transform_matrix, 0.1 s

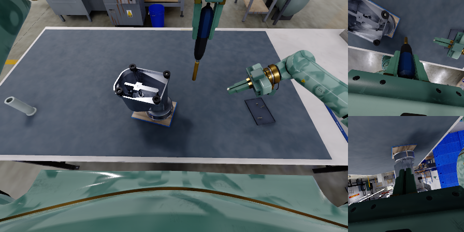R 474 -220 929, -8 84 -53, -100 -9 2, 3. L 462 -63 1161, 0 0 -100, 1 -100 0, 28. Base. Head 1 62. Camera 132 1 1351, 46 1 -89, 2 -100 0
right matrix: 0.035 -0.996 -0.084 0.474 -0.531 -0.090 0.843 -0.220 -0.847 0.015 -0.532 0.929; gripper: 0.003
left matrix: 1.000 0.008 0.003 0.462 0.008 -1.000 0.004 -0.063 0.003 -0.004 -1.000 1.161; gripper: 0.028
base: 0.000 0.000 0.000
head: 0.020 1.087

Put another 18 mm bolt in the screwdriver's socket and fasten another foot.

right matrix: 0.024 -0.996 -0.090 0.477 -0.367 -0.093 0.925 -0.175 -0.930 0.011 -0.368 0.946; gripper: 0.000
left matrix: 1.000 0.008 0.003 0.461 0.008 -1.000 0.004 -0.062 0.003 -0.004 -1.000 1.161; gripper: 0.018
